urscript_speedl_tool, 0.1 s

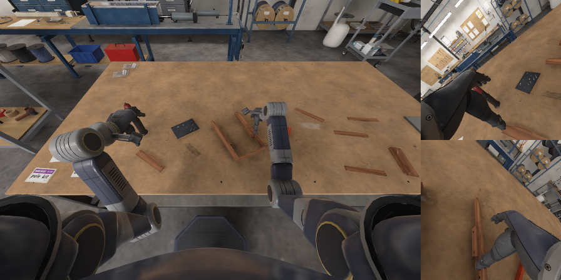R 241 583 516, 0 100 0, 9 0 100, 96, tips 15 -12 123, 23 106 124, 6 106 125, -10 40 66, -21 39 60. L -270 413 342, 0 94 34, 0 34 -94, 96, tips 15 12 123, 21 -106 124, 4 -106 125, -13 -107 122, -28 -104 102. Base. Head 0 55. Camera 667, 0 82 57, 100 0 0

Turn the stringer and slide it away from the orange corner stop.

speedl(in_tool([0.005, -0.004, 0.066, 0.00, 0.00, 0.00]), a=5) # right
rq_move(0) # right
set_thumb([0.000, 0.000, 0.000]) # right
set_index([0.000, 0.000, 0.000]) # right
set_middle([0.000, 0.000, 0.000]) # right
set_ring([0.000, 0.000, 0.000]) # right
set_little([0.000, 0.000, 0.000]) # right
speedl(in_tool([0.000, 0.000, 0.000, 0.00, 0.00, 0.00]), a=5) # left
rq_move(0) # left
set_thumb([0.000, 0.000, 0.000]) # left
set_index([0.000, 0.000, 0.000]) # left
set_middle([0.000, 0.000, 0.000]) # left
set_ring([0.000, 0.000, 0.000]) # left
set_little([0.000, 0.000, 0.000]) # left
set_base([0.000, 0.000, 0.00])
set_head([0.00, 0.00])
